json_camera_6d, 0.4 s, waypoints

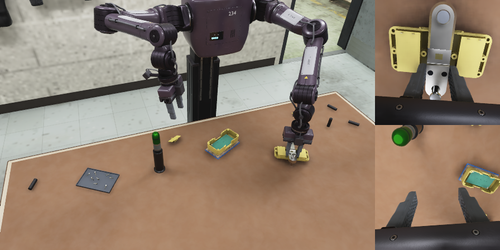R -40 -54 1116, 19 78 59, 36 -62 70, 60. L 450 120 1291, -1 81 59, 98 12 -15, 32. Base. Camera 1736, -1 -76 -65
{"right": {"position": [-0.040, -0.054, 1.116], "rotation": [-0.914, -0.084, 0.397, 0.361, -0.617, 0.700], "gripper": 0.060}, "left": {"position": [0.450, 0.120, 1.291], "rotation": [0.190, -0.575, 0.796, 0.982, 0.117, -0.149], "gripper": 0.032}, "base": [0.000, 0.000, 0.000]}

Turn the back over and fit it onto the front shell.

{"right": {"position": [0.010, -0.059, 1.161], "rotation": [-0.848, 0.226, 0.480, 0.167, -0.745, 0.645], "gripper": 0.068}, "left": {"position": [0.448, 0.078, 1.257], "rotation": [0.189, -0.568, 0.801, 0.982, 0.115, -0.150], "gripper": 0.000}, "base": [0.000, 0.000, 0.000]}
